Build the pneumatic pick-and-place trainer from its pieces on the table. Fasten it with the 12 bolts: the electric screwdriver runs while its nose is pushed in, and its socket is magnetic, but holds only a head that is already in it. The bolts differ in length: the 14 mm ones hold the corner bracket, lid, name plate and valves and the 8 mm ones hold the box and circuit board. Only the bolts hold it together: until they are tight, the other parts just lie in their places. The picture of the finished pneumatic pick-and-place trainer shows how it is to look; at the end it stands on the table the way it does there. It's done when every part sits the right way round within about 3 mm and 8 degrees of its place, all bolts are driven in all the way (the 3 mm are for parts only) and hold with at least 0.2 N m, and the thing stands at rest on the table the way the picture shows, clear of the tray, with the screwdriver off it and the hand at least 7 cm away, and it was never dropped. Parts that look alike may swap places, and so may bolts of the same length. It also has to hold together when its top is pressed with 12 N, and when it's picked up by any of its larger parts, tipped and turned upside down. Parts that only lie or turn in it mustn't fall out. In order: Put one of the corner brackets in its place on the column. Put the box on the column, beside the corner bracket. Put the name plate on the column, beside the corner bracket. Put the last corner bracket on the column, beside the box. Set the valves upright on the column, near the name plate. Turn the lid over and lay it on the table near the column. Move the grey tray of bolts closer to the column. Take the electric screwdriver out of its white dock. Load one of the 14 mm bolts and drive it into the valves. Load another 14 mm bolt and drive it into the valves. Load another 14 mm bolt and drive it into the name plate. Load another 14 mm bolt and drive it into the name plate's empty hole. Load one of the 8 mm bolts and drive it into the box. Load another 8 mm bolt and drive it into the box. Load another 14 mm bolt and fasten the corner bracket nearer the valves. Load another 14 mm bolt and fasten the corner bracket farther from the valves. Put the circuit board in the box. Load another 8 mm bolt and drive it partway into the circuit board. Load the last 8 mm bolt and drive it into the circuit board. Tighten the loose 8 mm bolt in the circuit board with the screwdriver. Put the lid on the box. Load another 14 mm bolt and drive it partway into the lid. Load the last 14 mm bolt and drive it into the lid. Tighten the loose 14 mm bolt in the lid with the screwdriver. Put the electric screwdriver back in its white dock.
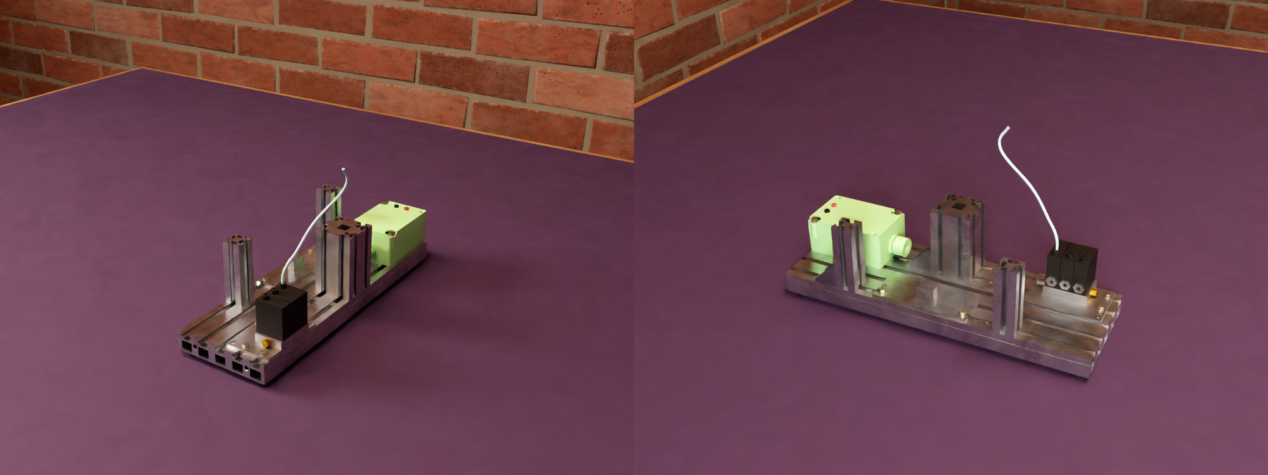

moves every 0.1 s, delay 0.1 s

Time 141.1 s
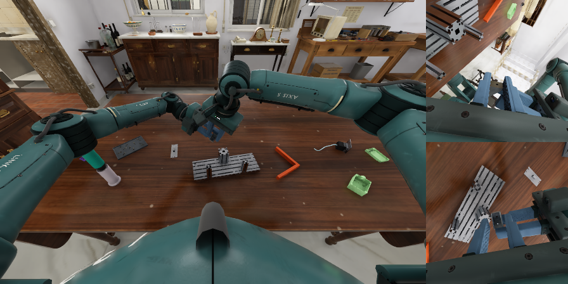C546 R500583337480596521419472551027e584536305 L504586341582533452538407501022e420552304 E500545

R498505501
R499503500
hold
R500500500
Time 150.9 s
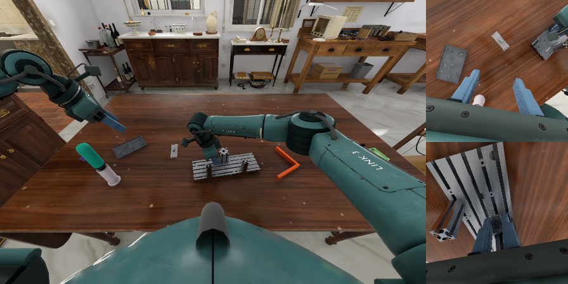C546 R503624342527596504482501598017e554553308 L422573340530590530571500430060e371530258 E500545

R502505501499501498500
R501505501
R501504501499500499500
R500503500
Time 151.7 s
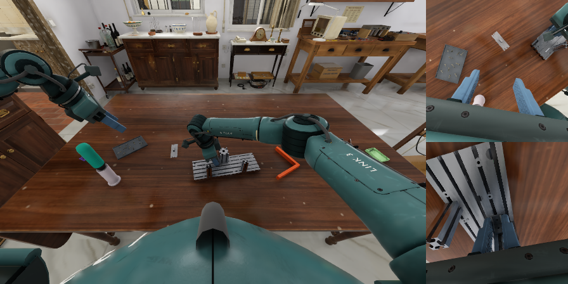C546 R504627343529596502483503598017e552555307 L422573340530590530571500430060e371530258 E500545

R502501500
hold
hold
hold
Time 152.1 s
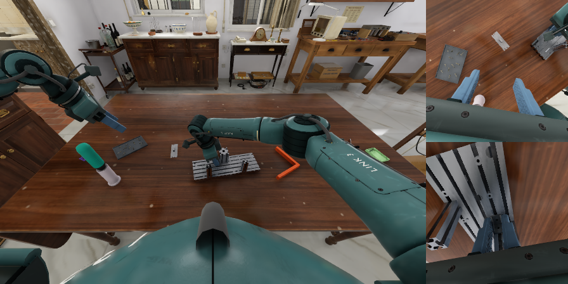C546 R504627343529596502483503599017e553555307 L422573340530590530571500430060e371530258 E500545

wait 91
R501500501500500500515
R501500501500500500510
hold
hold
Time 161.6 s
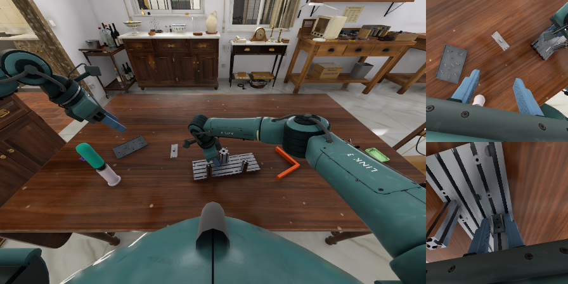C546 R505627343529596502483503599027e553555307 L422573340530590530571500430060e371530258 E500545

R499500499
R499499499
R498497500
R497492500
R496487500
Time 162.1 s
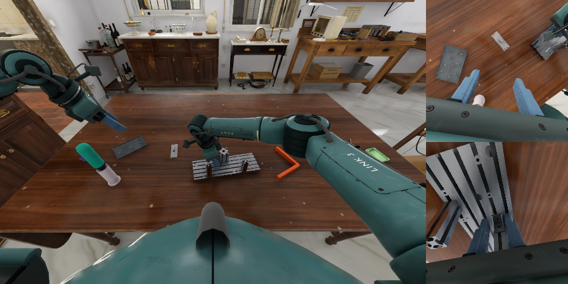C546 R504627343529596502483503599027e553554308 L422573340530590530571500430060e371530258 E500545

R494482499
R493479499
R493477499
R495475499
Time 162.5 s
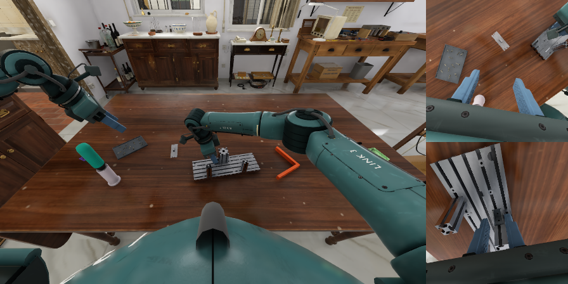C546 R502620343529596502483503599027e552551308 L422573340530590530571500430060e371530258 E500545

R498475499500501500500
R503476499501503500506
R514482498501508500500
R525488496501513500500
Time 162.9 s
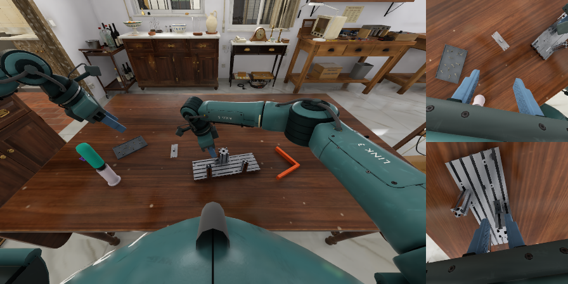C546 R502609342529596502486502599033e555545309 L422573340530590530571500430060e371530258 E500545

R536495494502518500500
R543499493503521501504
R548502493503523501500
R548504492503524501504
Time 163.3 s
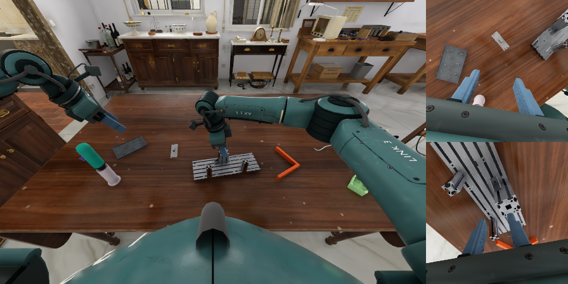C546 R518607340528596498513498599037e572544308 L422573340530590530571500430060e371530258 E500545

R548504492503524500500
R548504492503524500504
R548504492503524501500
R548505491503524501504
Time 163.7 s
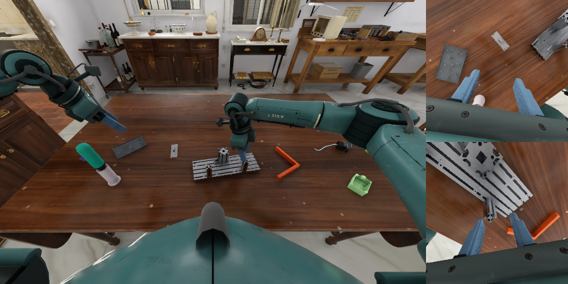C546 R535608337526596494542494591045e586545304 L422573340530590530571500430060e371530258 E500545

R548504491503524501500
R548504492503524501504
R548504493503524500500
R547504493503523500504
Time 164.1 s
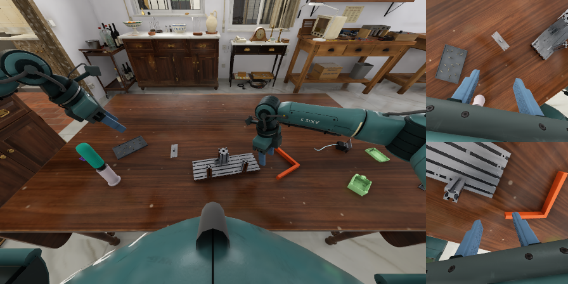C546 R556610333521597491571492570053e604546294 L422573340530590530571500430060e371530258 E500545

R548504492503524501500
R548504492503523501504
R549504492503524501500
R548504493503524500503e523495470
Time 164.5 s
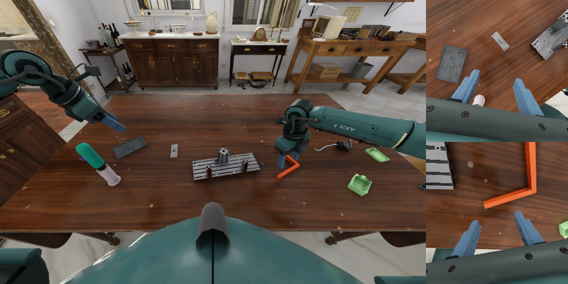C546 R576611330516598489590490542061e617546282 L422573340530590530571500430060e371530258 E500545

R548504493503524500500
R547504493504523501500
R547504493504523501500
R548504493503524501500
